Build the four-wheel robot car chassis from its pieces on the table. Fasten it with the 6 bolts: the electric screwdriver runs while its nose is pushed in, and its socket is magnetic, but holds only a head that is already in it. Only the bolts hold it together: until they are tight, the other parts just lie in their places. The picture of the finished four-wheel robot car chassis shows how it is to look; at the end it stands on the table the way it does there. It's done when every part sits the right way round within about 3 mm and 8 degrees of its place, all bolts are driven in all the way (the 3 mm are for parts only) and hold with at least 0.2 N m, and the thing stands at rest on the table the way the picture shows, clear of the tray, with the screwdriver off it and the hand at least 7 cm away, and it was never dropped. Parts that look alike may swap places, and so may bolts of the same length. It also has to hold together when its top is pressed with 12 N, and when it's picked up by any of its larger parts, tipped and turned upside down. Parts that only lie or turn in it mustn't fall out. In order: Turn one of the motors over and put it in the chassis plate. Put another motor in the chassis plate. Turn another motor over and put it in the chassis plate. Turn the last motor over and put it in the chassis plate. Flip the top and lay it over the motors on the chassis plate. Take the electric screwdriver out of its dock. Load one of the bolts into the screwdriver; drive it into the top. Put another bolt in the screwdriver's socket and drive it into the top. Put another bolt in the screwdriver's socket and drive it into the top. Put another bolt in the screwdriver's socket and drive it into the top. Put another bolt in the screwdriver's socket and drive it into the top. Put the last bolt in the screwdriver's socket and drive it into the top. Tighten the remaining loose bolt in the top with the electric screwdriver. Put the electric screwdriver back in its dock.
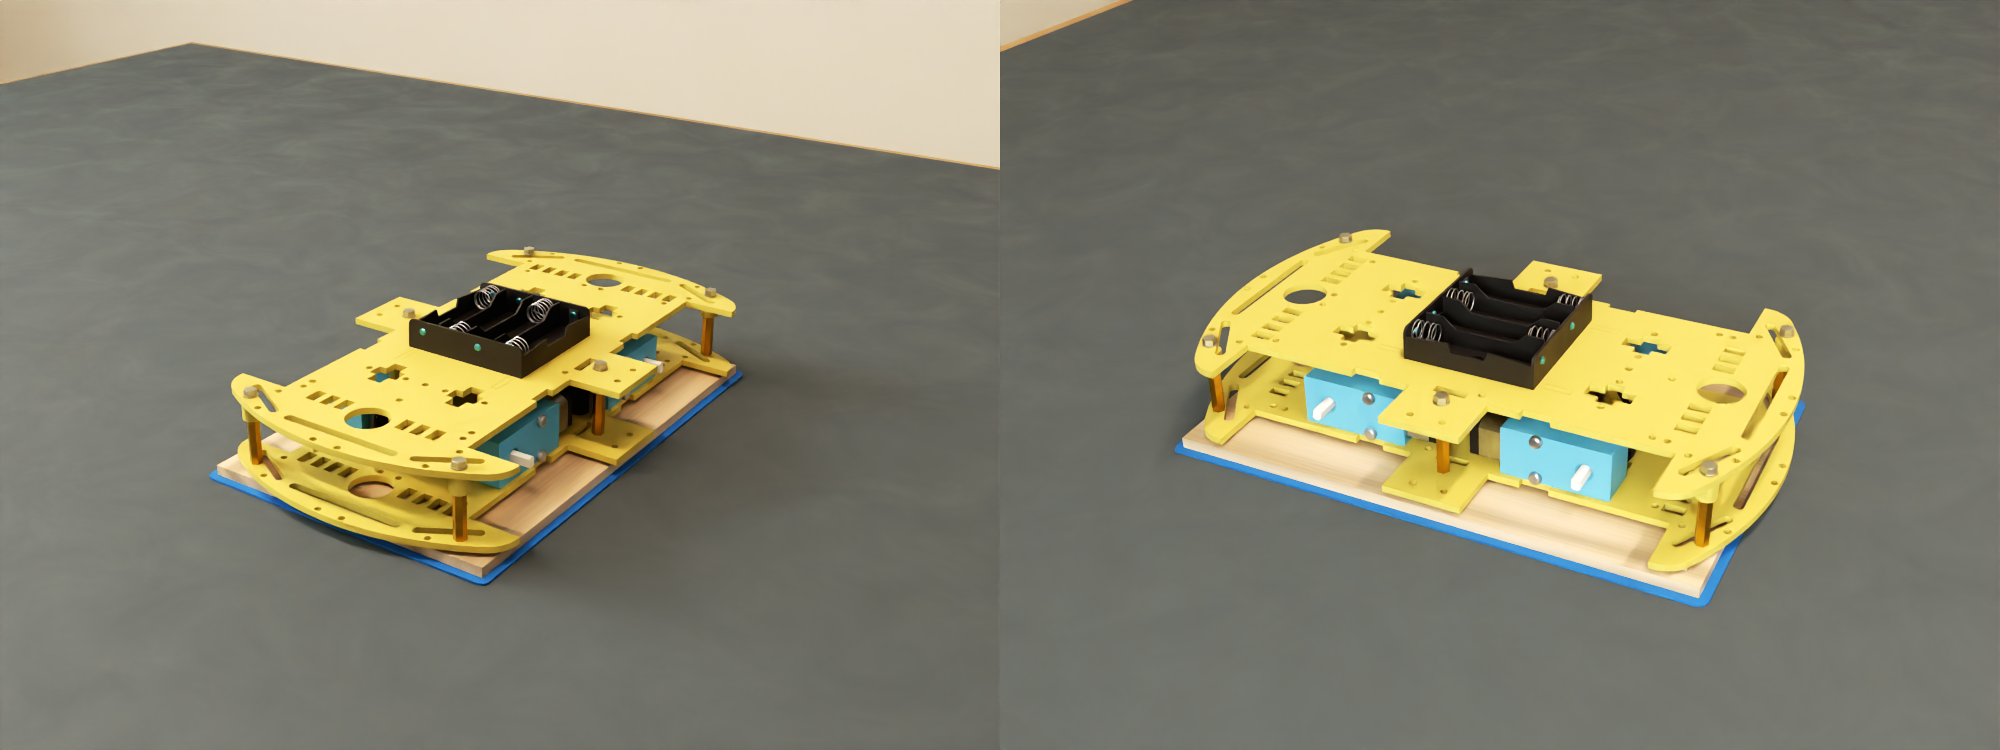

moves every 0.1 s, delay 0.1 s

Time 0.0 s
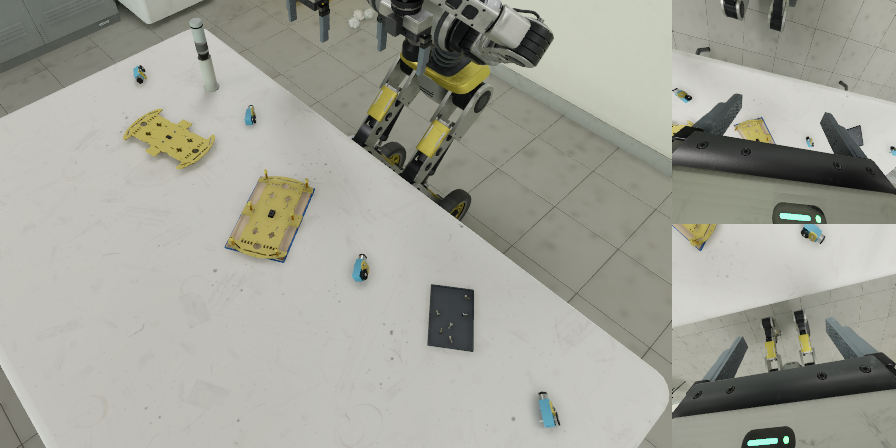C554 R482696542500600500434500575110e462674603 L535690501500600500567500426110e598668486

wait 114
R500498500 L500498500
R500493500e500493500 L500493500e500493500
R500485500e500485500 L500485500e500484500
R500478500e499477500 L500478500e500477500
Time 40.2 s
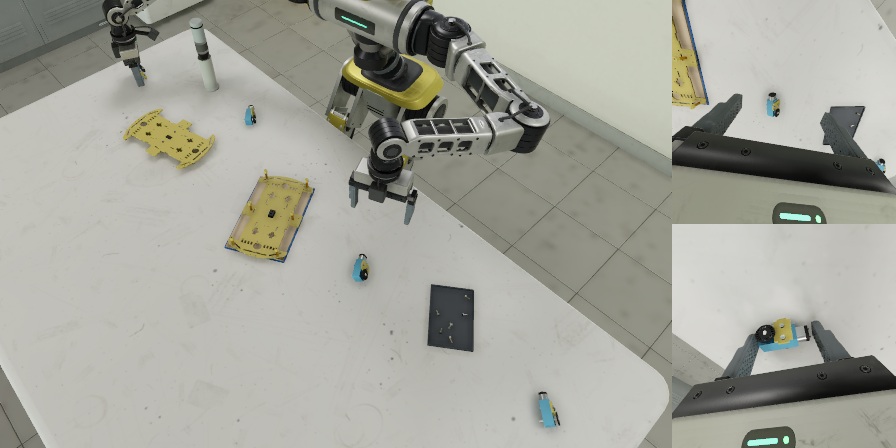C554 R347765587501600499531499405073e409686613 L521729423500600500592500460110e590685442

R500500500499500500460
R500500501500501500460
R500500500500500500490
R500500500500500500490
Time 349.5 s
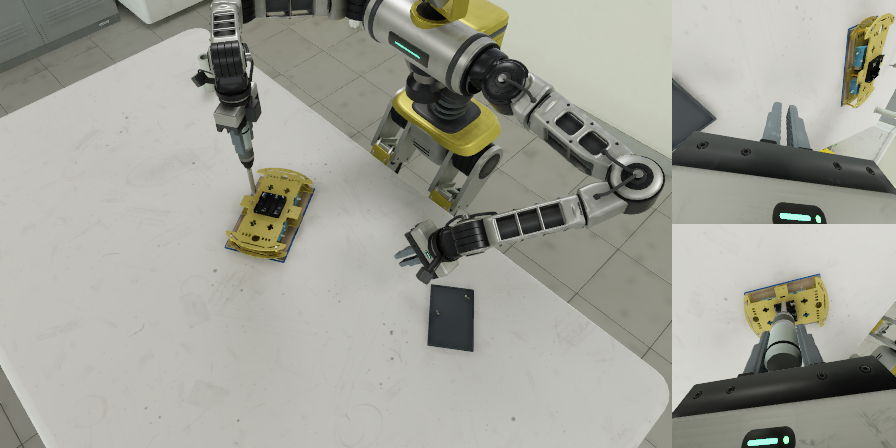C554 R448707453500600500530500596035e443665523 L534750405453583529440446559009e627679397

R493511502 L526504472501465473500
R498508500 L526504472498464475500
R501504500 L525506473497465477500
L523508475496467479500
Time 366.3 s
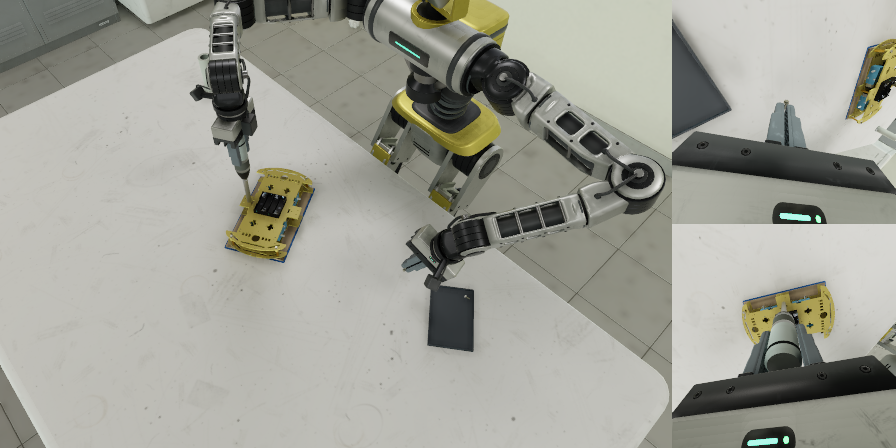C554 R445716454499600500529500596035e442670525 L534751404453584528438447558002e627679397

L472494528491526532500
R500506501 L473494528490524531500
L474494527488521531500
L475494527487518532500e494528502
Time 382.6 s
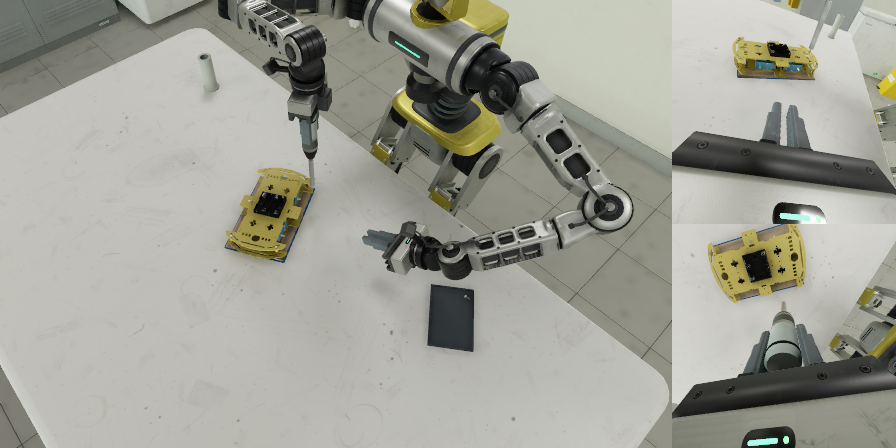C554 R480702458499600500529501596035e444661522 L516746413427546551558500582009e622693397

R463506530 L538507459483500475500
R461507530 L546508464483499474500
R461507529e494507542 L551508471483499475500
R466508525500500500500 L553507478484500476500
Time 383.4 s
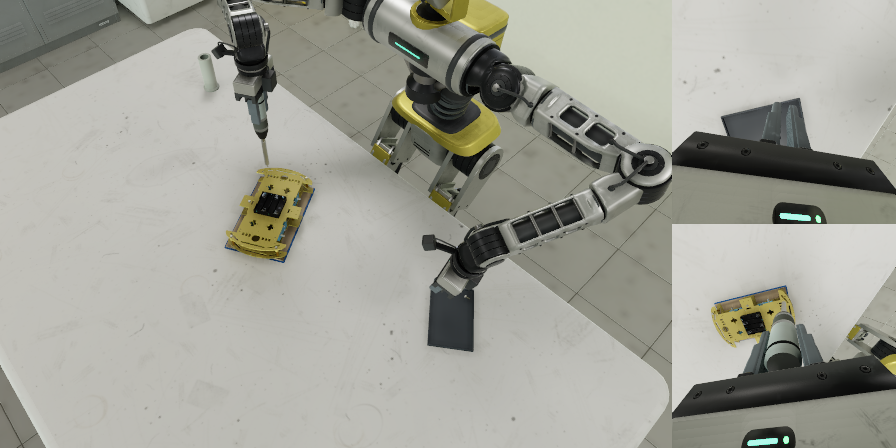C554 R454709479500600500529501596035e440667548 L553752390477596516557500582009e631673400

R500505501 L540510499491501485500
L529512499494500490500
L517513500497500494500
L508512499
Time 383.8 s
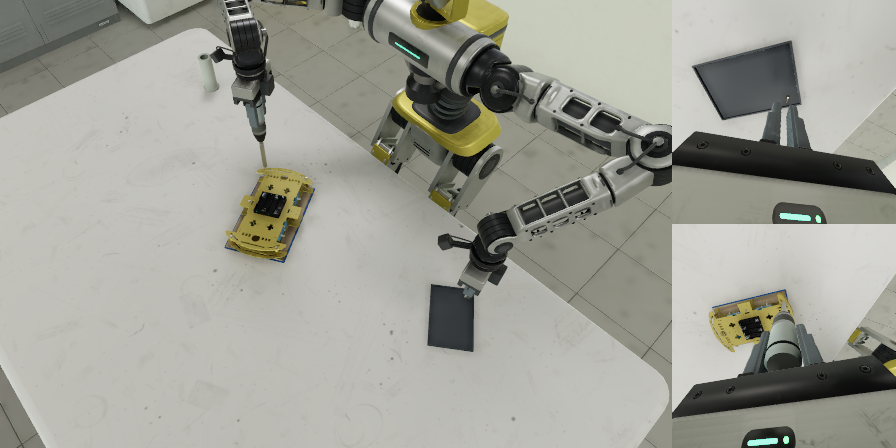C554 R453712480499600500529501596035e440669549 L570756389498600501557500582009e633666402

L503509499
hold
hold
hold
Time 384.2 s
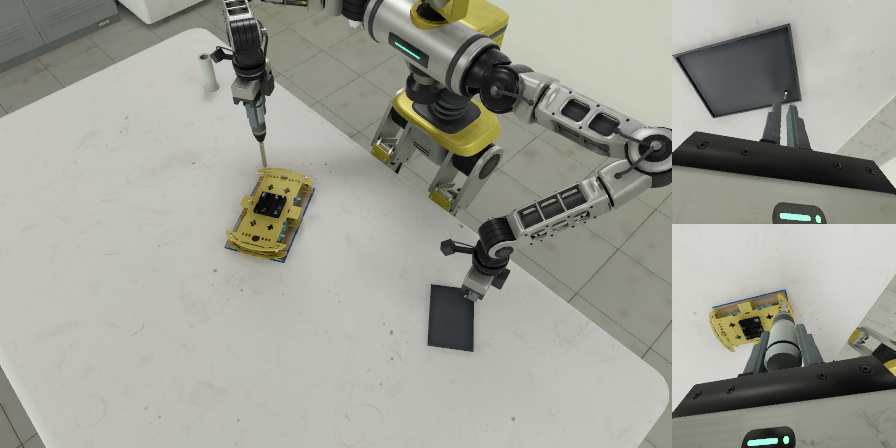C554 R453712479499600500529501596035e440669549 L573759389500600500557500582009e633667402

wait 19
L499500500
L493504501499500500500
L487508501
L489510501
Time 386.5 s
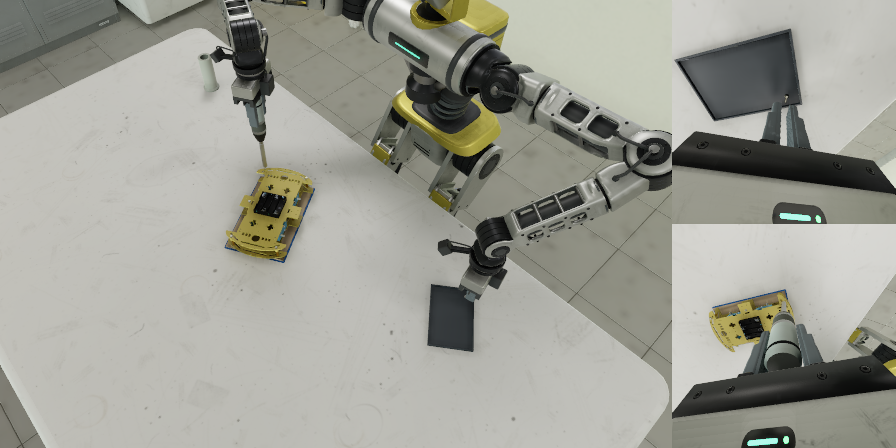C554 R453712479499600500529501596035e440669549 L570761389500600499557500582009e632671401

L495508500
L499506500
L500505500
L496504499
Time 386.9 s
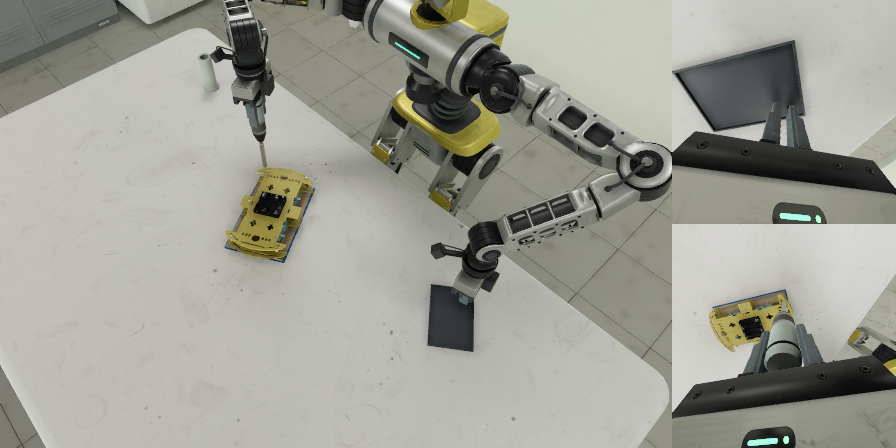C554 R453712479499600500529501596035e440669549 L569764389500600499557500582009e631673400

L492502498
L490502497
L491502497
L491501498
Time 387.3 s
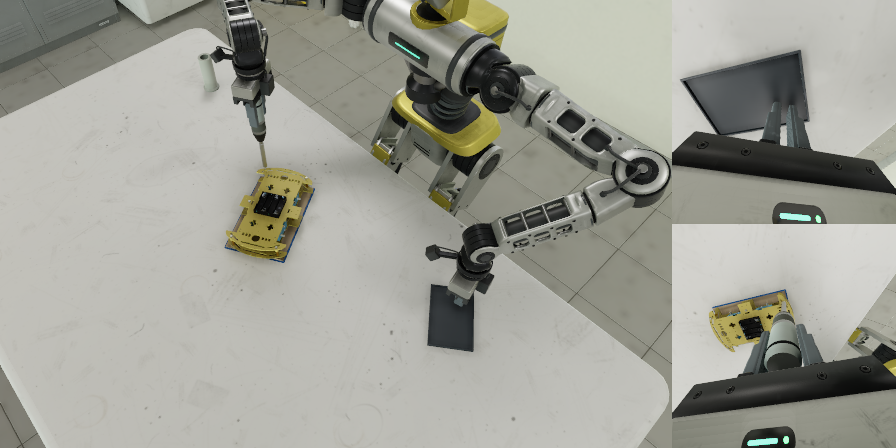C554 R453712479499600500529501596035e440669549 L565764388500600499557500582010e629677399

L491501498
L491501498
L490501499
L493501499
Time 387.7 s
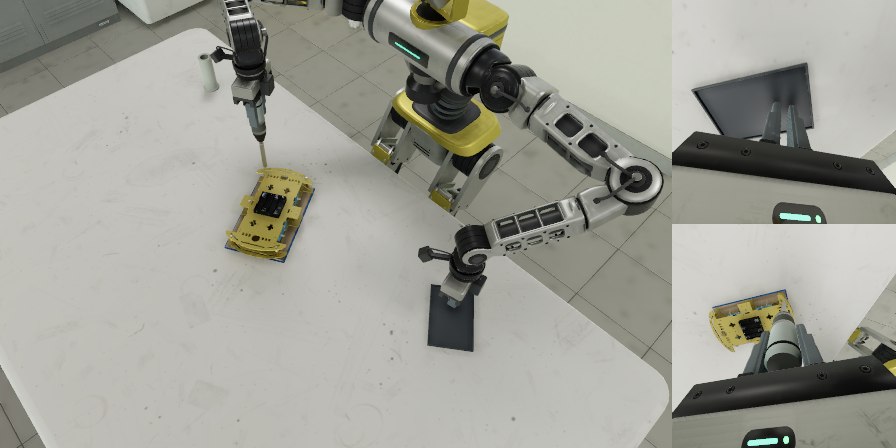C554 R453712479499600500529501596035e440669549 L562764388500600500557500582009e628681398

L497499499
L500495500
L502491500
L510490500
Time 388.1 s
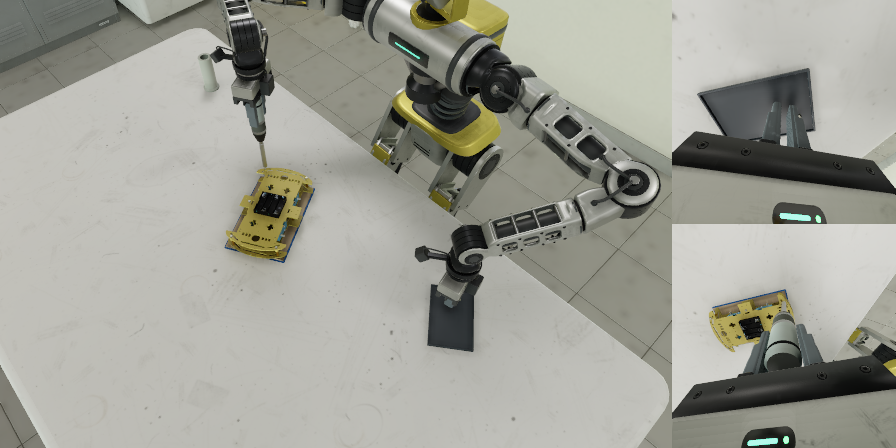C554 R453712479499600500529501596035e440669549 L560763387500600499557500582009e627682397

L519490499
L517494500
L507498500
hold
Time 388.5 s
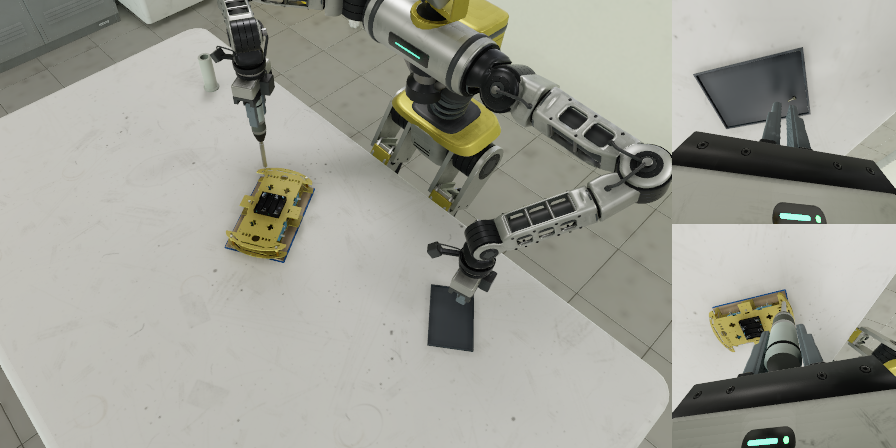C554 R454712480499600500529501596035e440669549 L566760387500600499557501582009e630674399

hold
hold
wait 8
R500500501 L500501501500506500500
R500502502 L501504502500518500500
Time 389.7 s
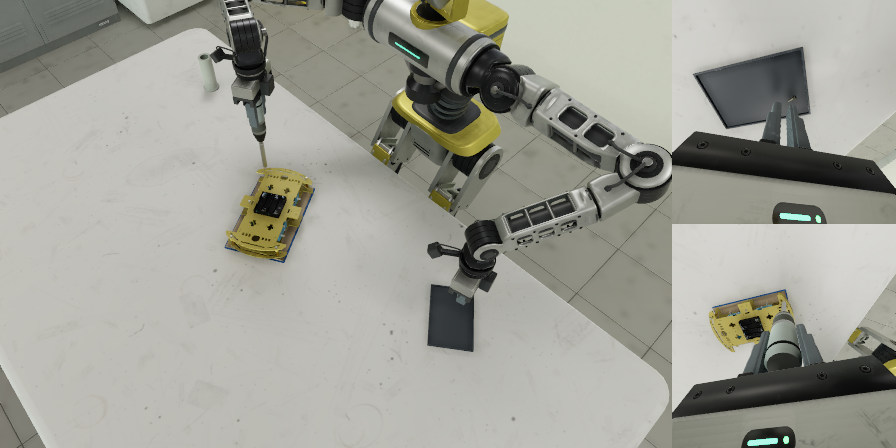C554 R453712479499600500529501596035e440669549 L566760387500600499557500582009e630674399

R499502502 L501506502500527500500
L500506502500531500500
R500501500 L500506502500530500500
R501503501 L499506502500528500500
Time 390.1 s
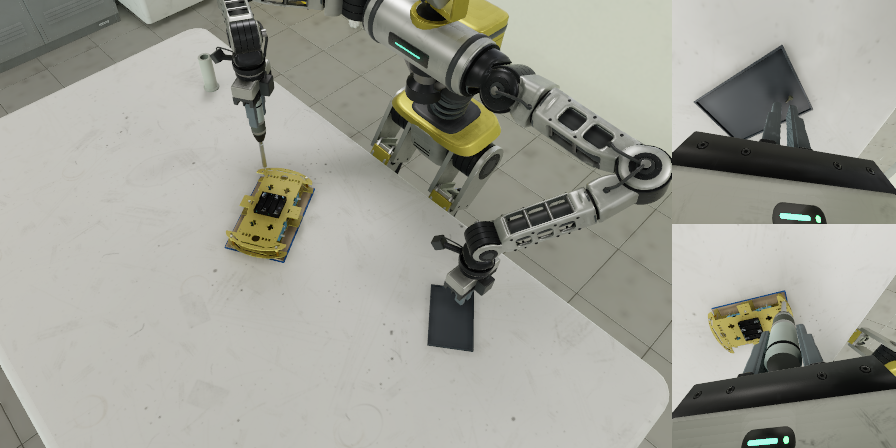C554 R453713480499600500529501596035e440669550 L566762388500600499582500557009e630675399

R501504501 L499506501500522500500
L500505500500511500500
L501505500
L500505500500500500500
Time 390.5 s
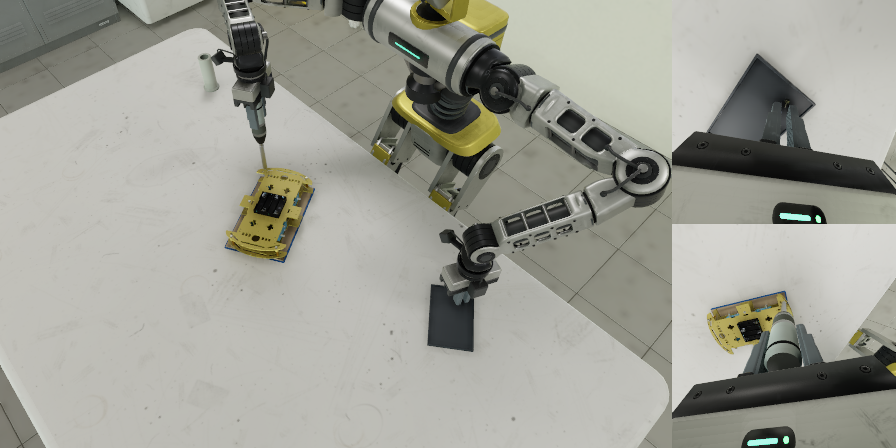C554 R453715480499600499529501596035e440670551 L566764388500600499595500530009e629677399

R501499500501500499500 L500504500500500500497
L500502500
hold
L500501500500500500497
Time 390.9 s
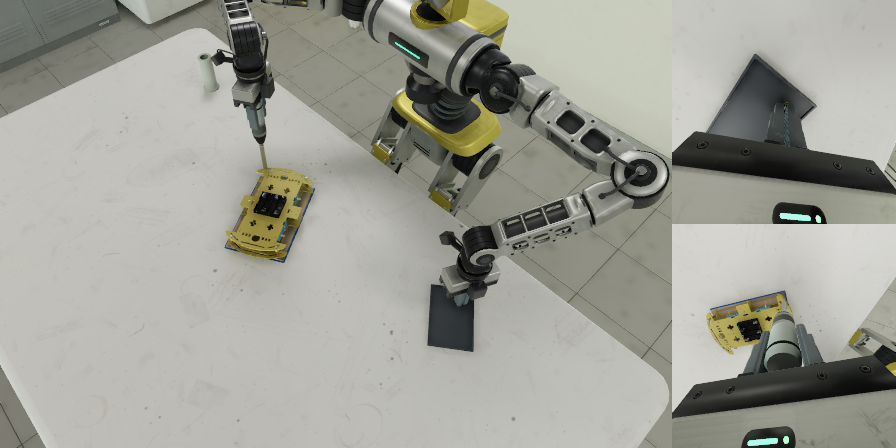C554 R453715480499600500529501596035e440670550 L566766388500600499596500529003e629677399

hold
hold
L500501500500500500507
hold
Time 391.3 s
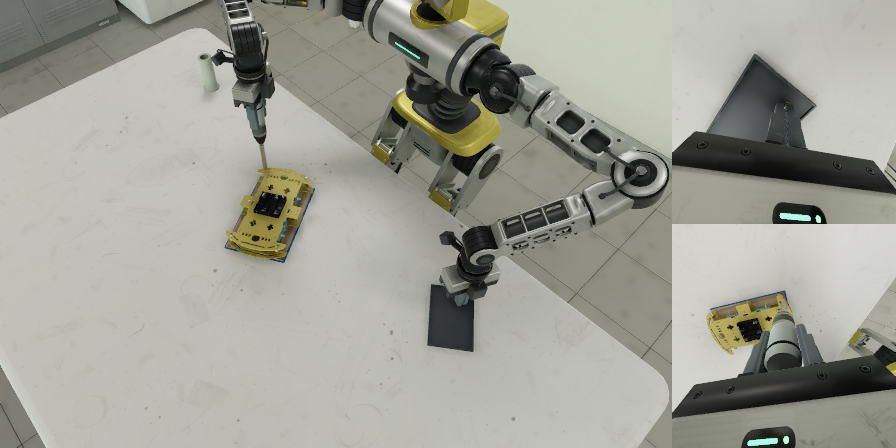C554 R453715480499600500529501596035e440670550 L566766388500600499596500529002e629677399

hold
hold
L500501500500499500507
hold
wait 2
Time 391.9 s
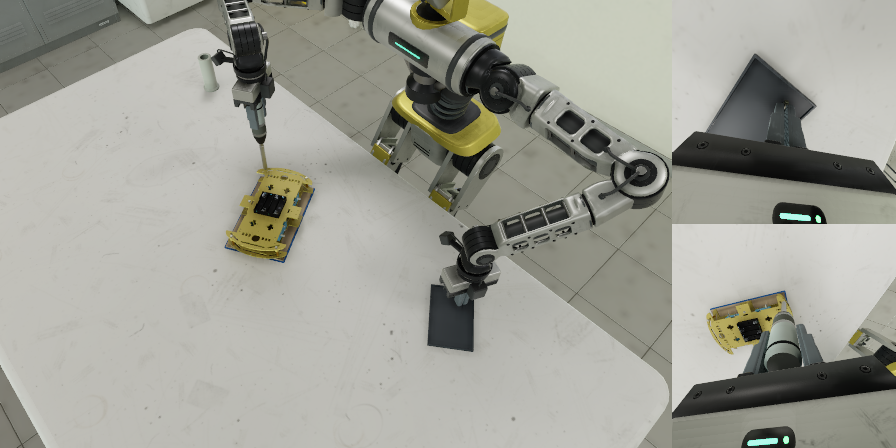C554 R453715480499600500529501596035e440670550 L566766388500600500595500530002e629677399

hold
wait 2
R500500501
R500503501
R501505500
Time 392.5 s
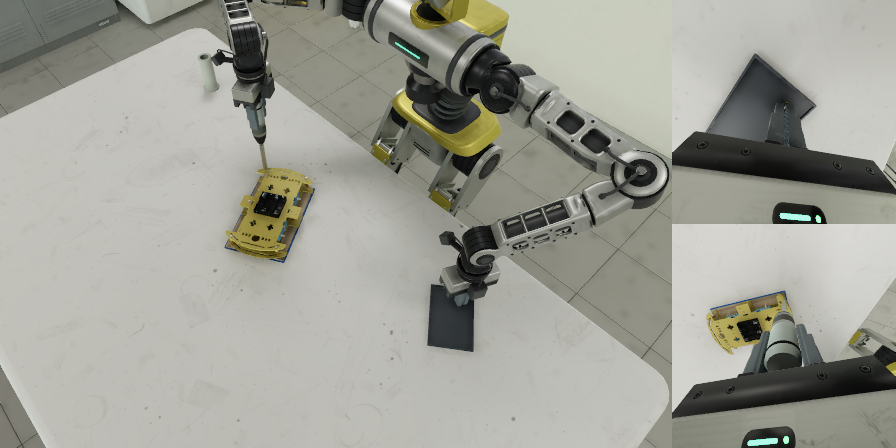C554 R453715480499600499529501596035e440670550 L566766388500600500595500530002e629677399

R501506500
hold
hold
hold
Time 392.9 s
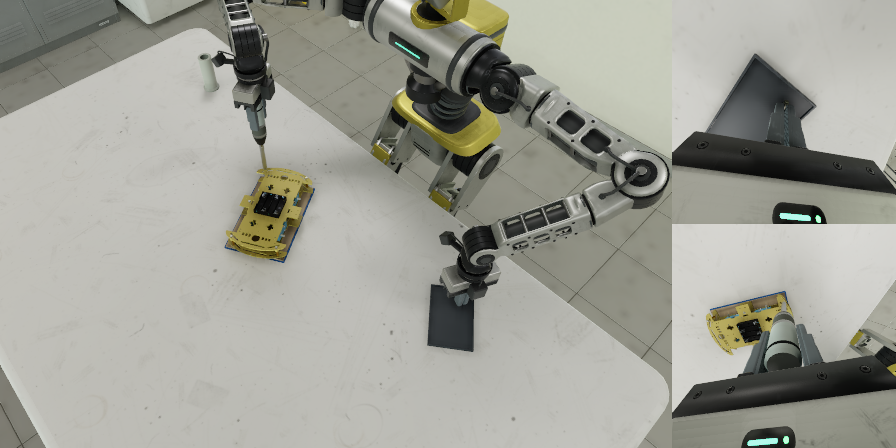C554 R453716480499600499529501596035e439670550 L566766388500600499595500530002e629677399

hold
hold
hold
hold
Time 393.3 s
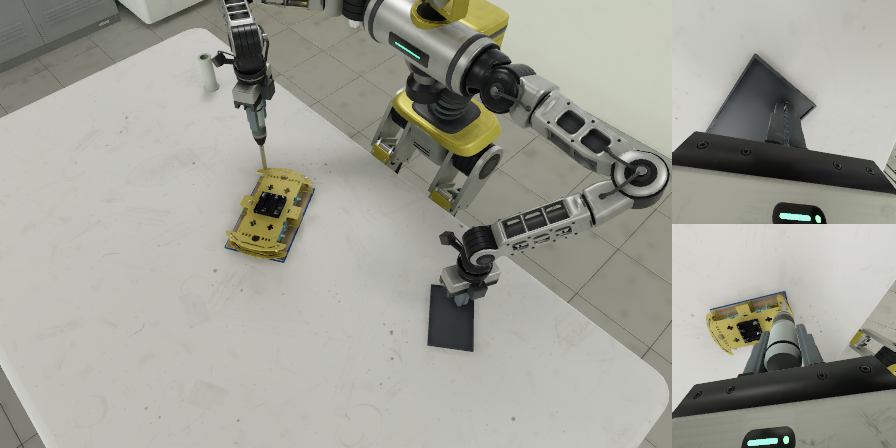C554 R453716480499600499529501596035e439670550 L566766388500600499595500530002e629677399

R501504501e499510500
R501505501 L500500499
L500498499
L500493500
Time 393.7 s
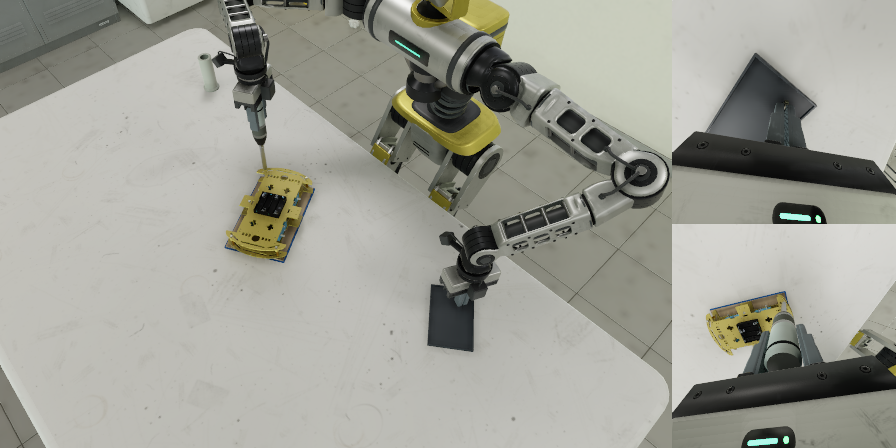C554 R453716480499600499529501596035e439672550 L566766388500600499595500530002e629677398

R500505501 L500486501
L499482502
L498479502501500501500
L493479505504499503500
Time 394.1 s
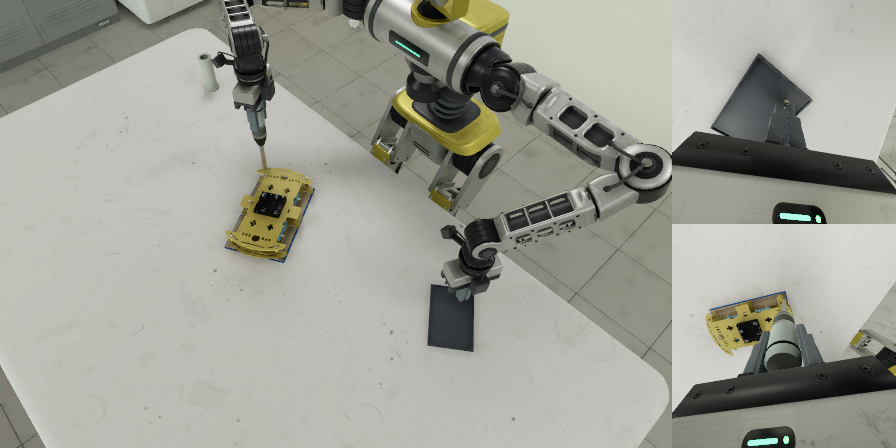C554 R453716480499600499529501596035e439673550 L566760389500600499595500530002e630674399

R501505501 L485481512509496506500
L475486520514494510500
L465492528518492514500
R500506501 L457496534522490517500
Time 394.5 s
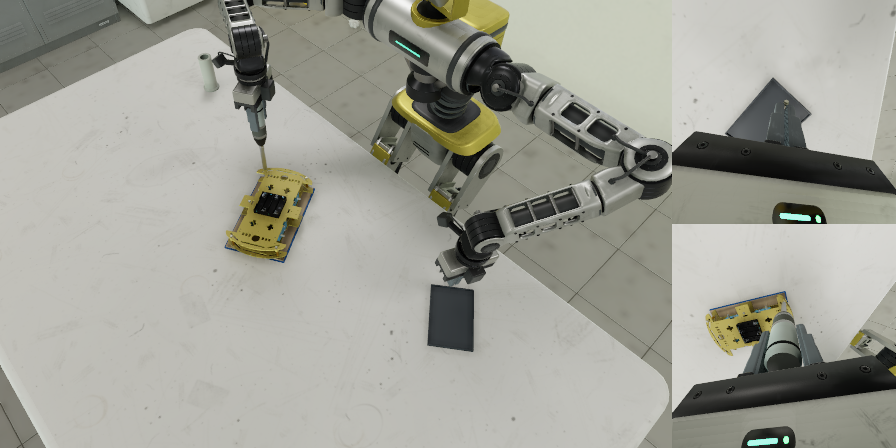C554 R453716480499600499529501596035e439673550 L558752395488598515593505537002e631672400

L453495537524490518500
L453494536525489519500
L453494534525489519500
R501505501 L454494533525489519500
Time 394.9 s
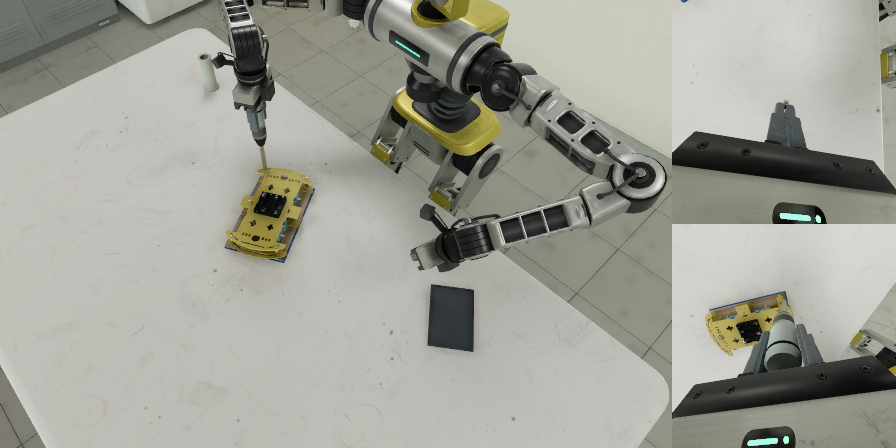C554 R453717480499600499529501596035e439673550 L539750411460581543583512554002e628679398

L455492534525489519500
L455491535525489519500
L456492535524489519500e487539502
R501506501 L459493532523489518500
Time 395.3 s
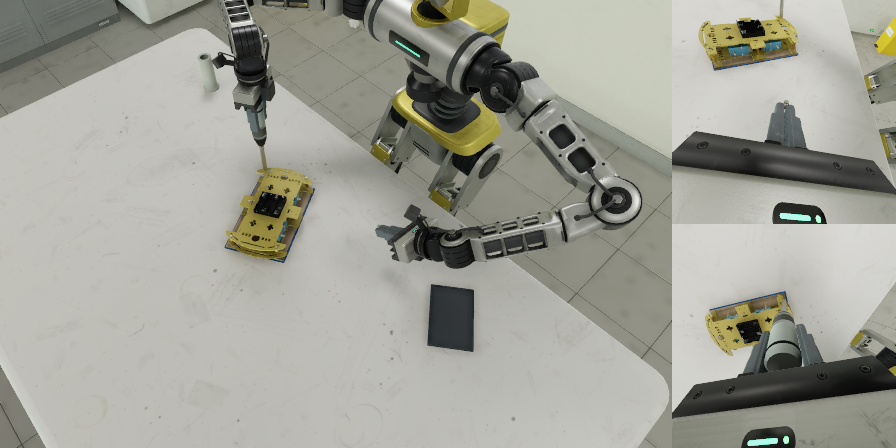C554 R453717480499600499529501596035e439673550 L517746428431541560569509572002e622696397

L464492527521490516500
R500505501 L472494521517492512500
L481496513511495508500
L489498507506497505500
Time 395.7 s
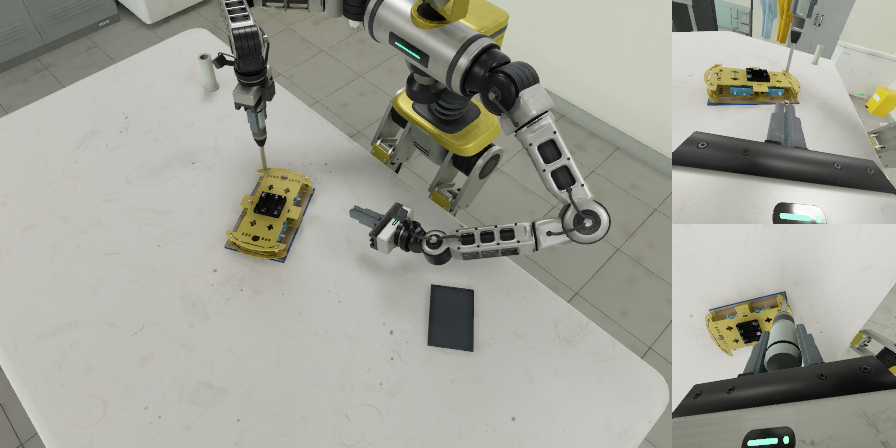C554 R453717480499600499529501596035e439673550 L506744437420514558559501581002e618710402

L495499503
R501505501 L499500501501500501500
hold
R501506500 L500501500
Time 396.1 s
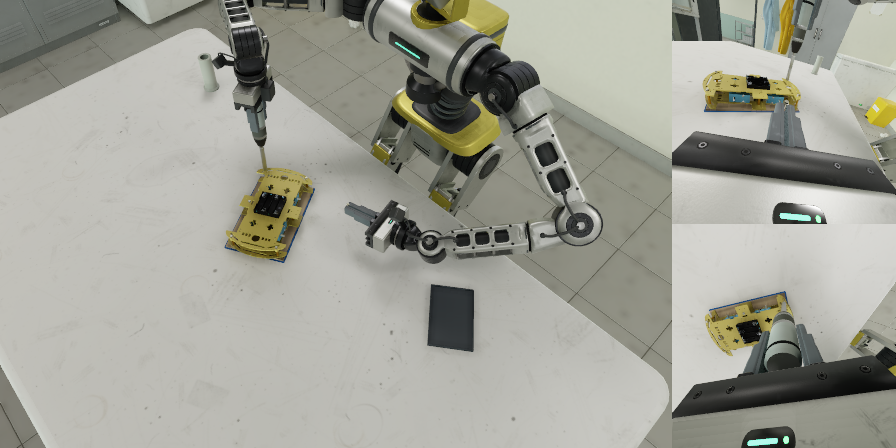C554 R453717480499600499529501596035e439674550 L504743438419509558558500582002e617715404

hold
hold
hold
hold
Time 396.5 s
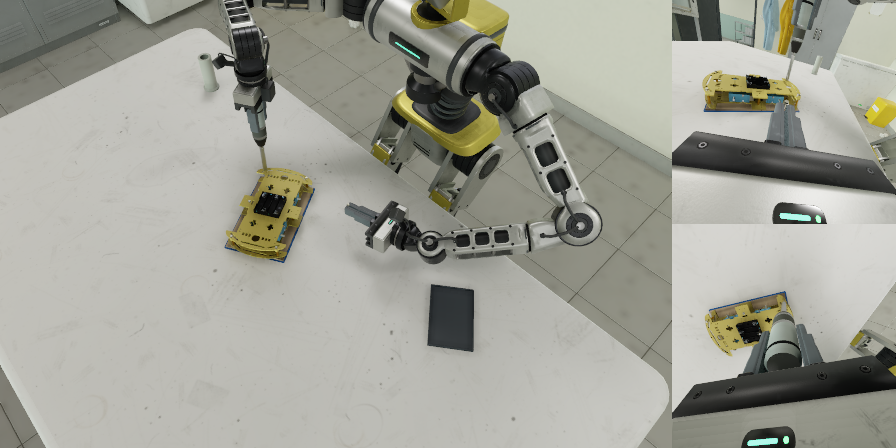C554 R453717480499600500529501596035e439674550 L504743438419509558558500582002e617715404

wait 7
R500505501
R501503501
R501500501
R501496501
R501494501
R501492501
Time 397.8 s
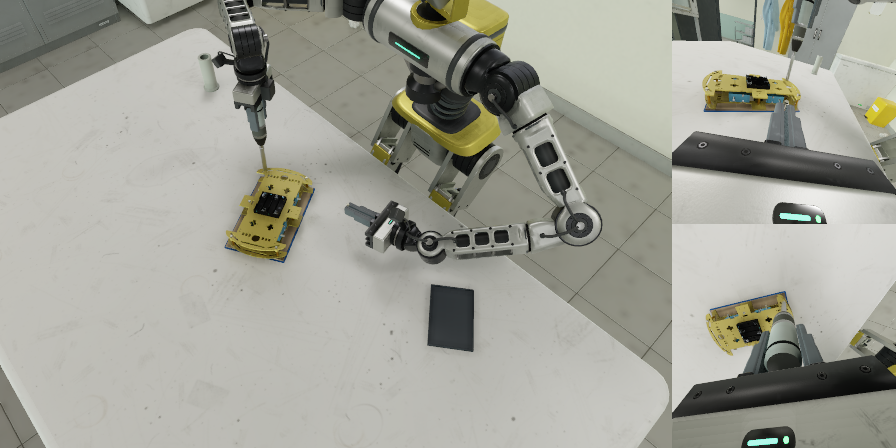C554 R453716480499600499529501596035e439673550 L504744438419509558558500582002e617715404

R501490501
hold
hold
hold
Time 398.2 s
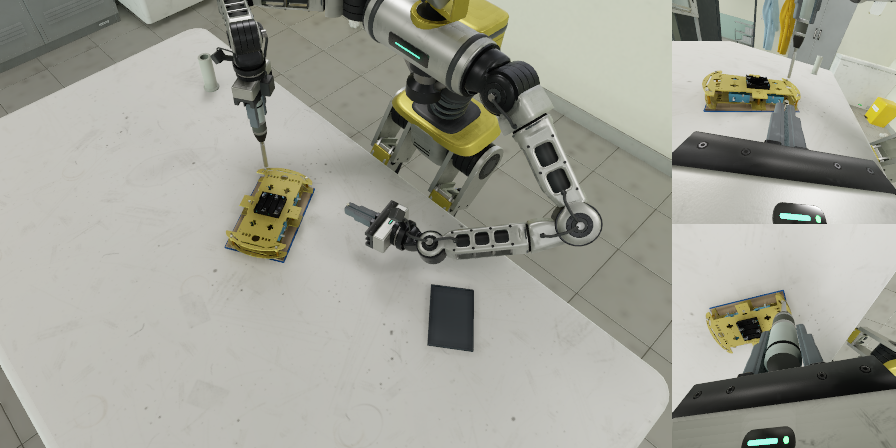C554 R454713480500600500529500596035e439672550 L504743438419509558558500582002e617715404

hold
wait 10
R500497500
R500494500
R503489497
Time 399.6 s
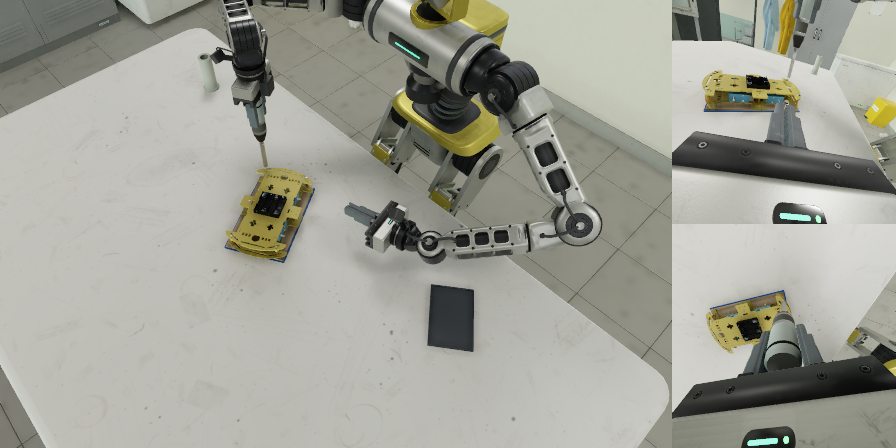C554 R453713480500600500529500596035e439672550 L504743438419509558558500582002e617715404

R508484494
R516481487e500487483 L500500500
R524482480
R532485474e504484466
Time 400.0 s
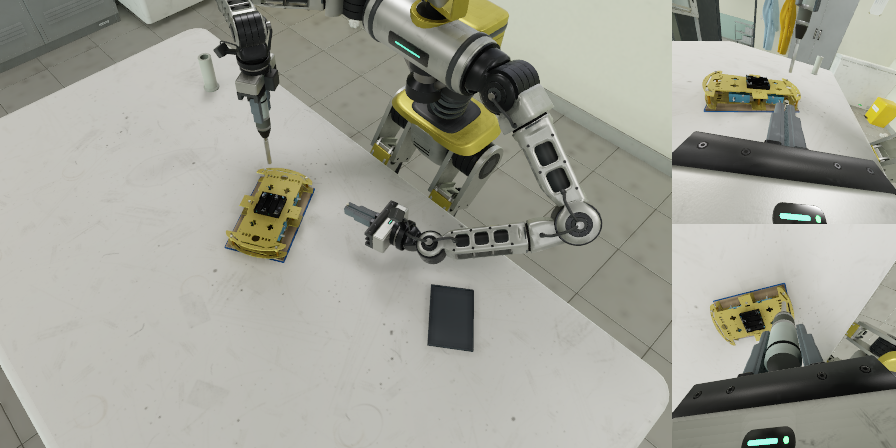C554 R458706476500600500529500596035e439669545 L504743438419509558558500582002e617715405

R539490470e507480462
R541491468499500501500
R541491468
R541493469
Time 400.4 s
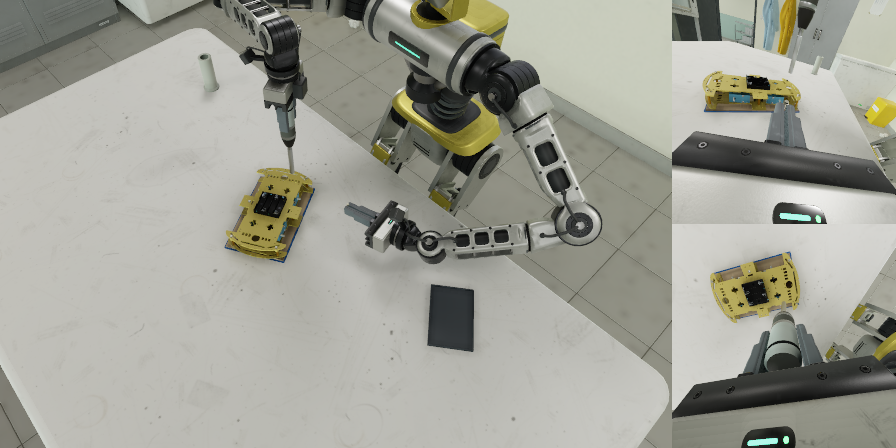C554 R474702463499600500529501596035e442661529 L504743438419509558558500582002e617715404

R541491468e520487456
R542491468
R542491469
R537493471
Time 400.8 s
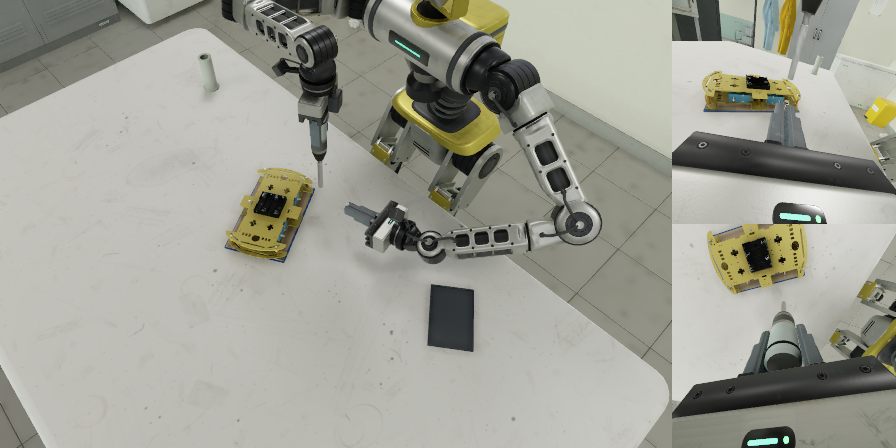C554 R494699447499600500529500596035e453656505 L504744438419509558558500582002e617715405

R529495475
R520498482
R511500489
R504500495
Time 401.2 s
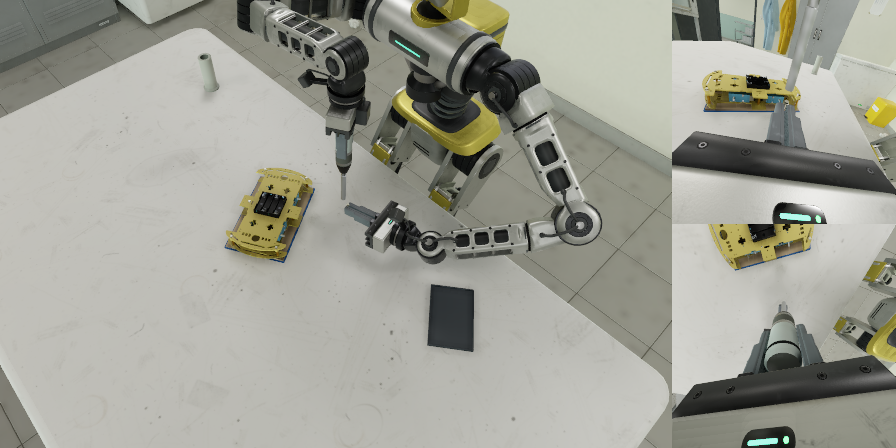C554 R503698439499600500529501596035e460654496 L504743438419509558558500582002e617715405

hold
hold
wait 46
R502500500
R504503499
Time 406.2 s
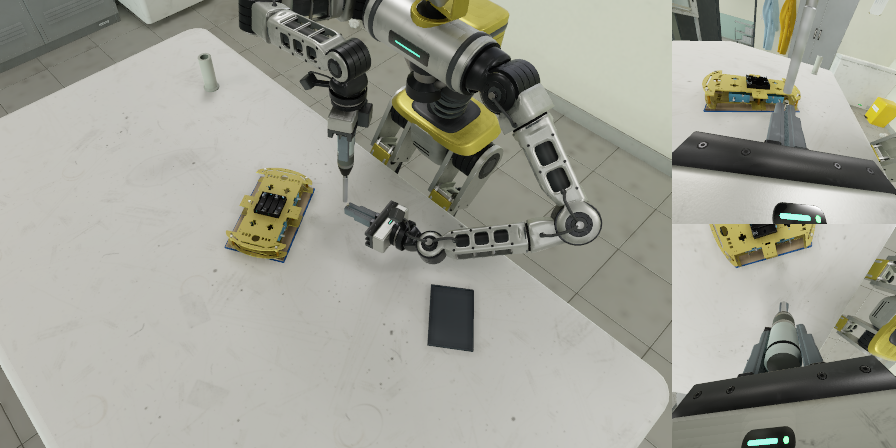C554 R504698439499600499529501596035e461654495 L504743438419509558558500582002e617715405

R504506498
R502506499
R501504500
R500504501
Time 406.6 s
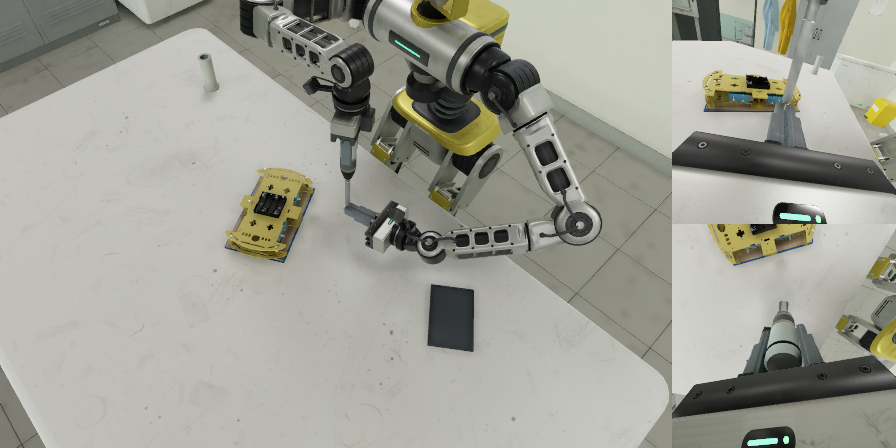C554 R505700438499600499529501596035e461655494 L504744438419509558558500582002e617715405

R499506500
R500507500 L500499500500500500507
R500506500
R499504501
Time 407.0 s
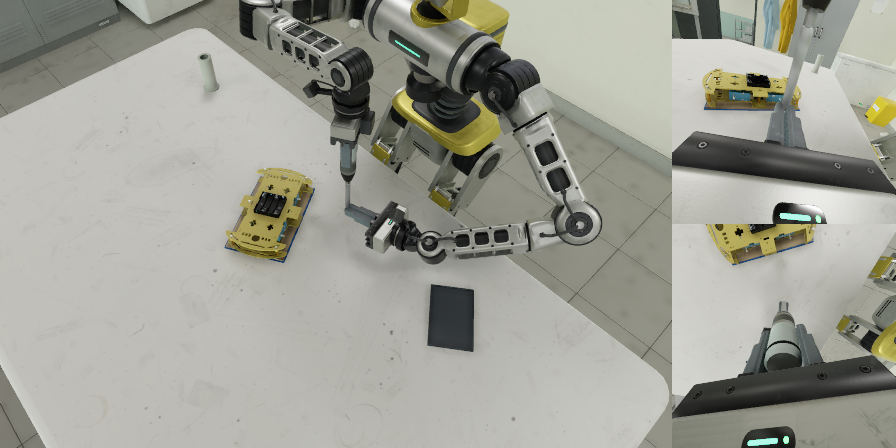C554 R505702438499600499529501596035e461657494 L504744438419510558558500582002e617715405

hold
R499503500
R501503499
hold
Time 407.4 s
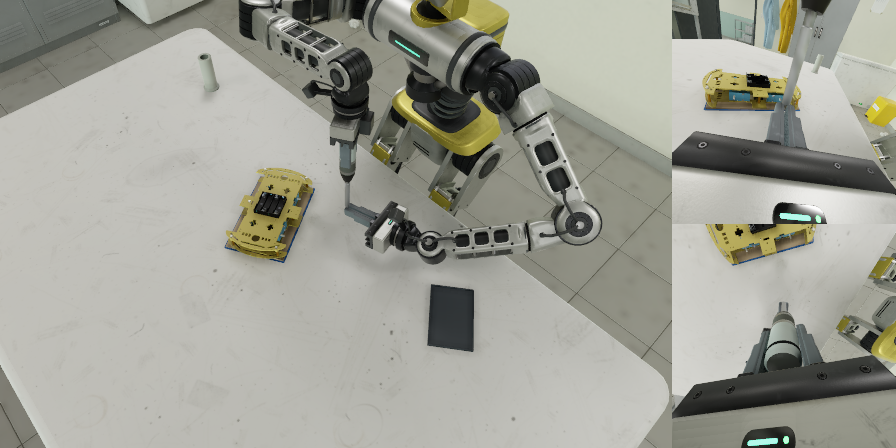C554 R505702438500600499529501596035e460657495 L504744438419510558558500582003e617715405

R501503500
R500503501
R500501501
R500498500
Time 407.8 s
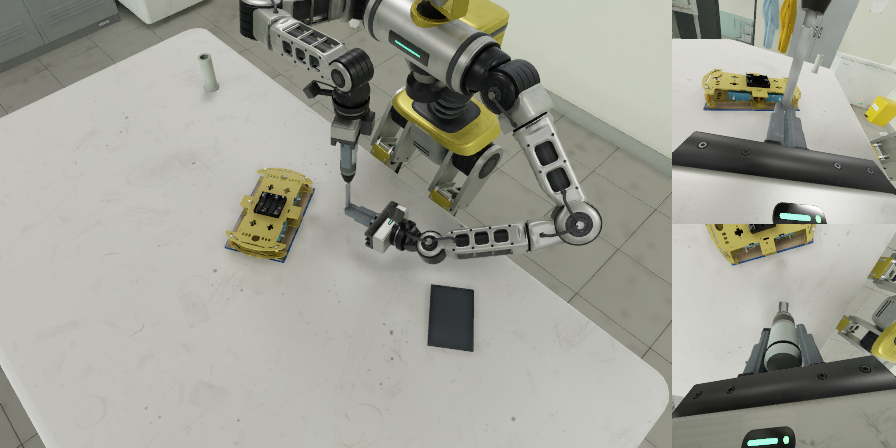C554 R505702438499600499529501596035e461657494 L504744438419510558558500582003e617715404

R500496500
hold
hold
hold
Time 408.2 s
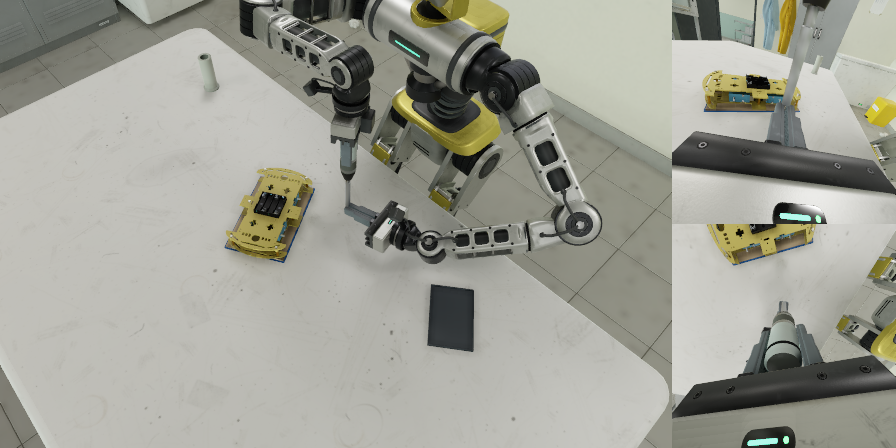C554 R505701438499600499529501596035e461656494 L504744438419509558558500582002e617715405

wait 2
R499497500
R499493500
R497488501 L500500500500500499500
R494486501501500501500 L501502500498499497500
R495490501 L501500499496499495500
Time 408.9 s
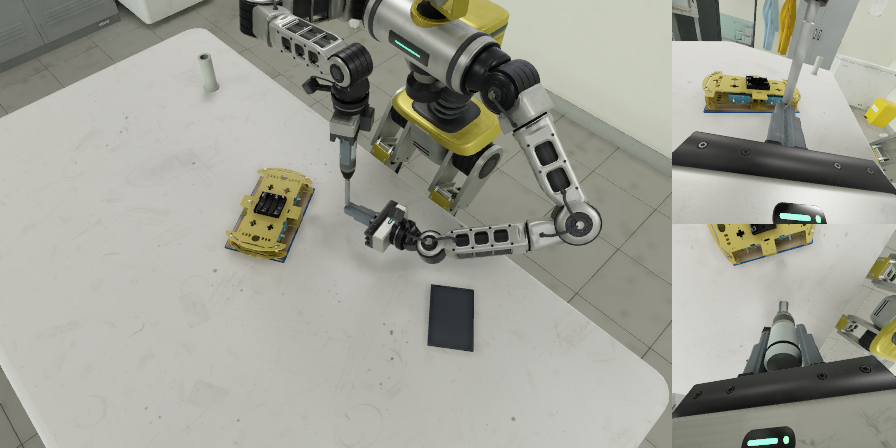C554 R504699438499600499529501596035e461655495 L504743438419509558558500581002e617715404

L500501499495500493500
L500501499496500494500
L500500499
hold
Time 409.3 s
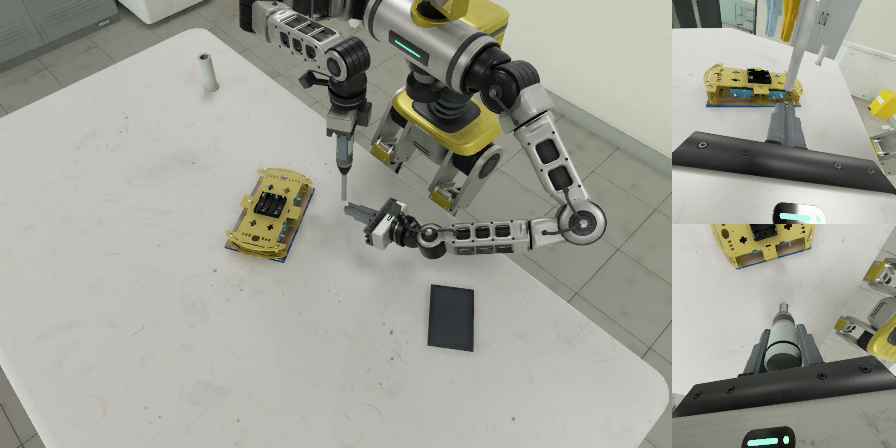C554 R503697438499600500529500596035e461654495 L504743438420519556557500582002e616710401

hold
hold
hold
hold
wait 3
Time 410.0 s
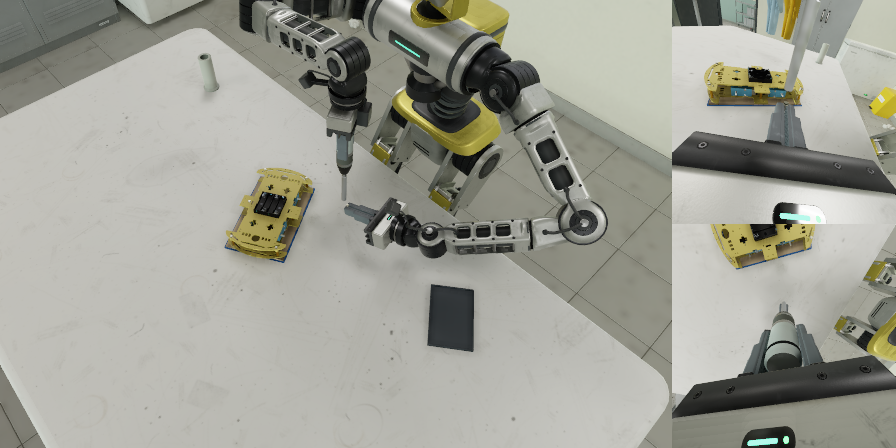C554 R503697438499600500529500596035e461654495 L504743438420520556557500582002e616709401

hold
hold
hold
hold
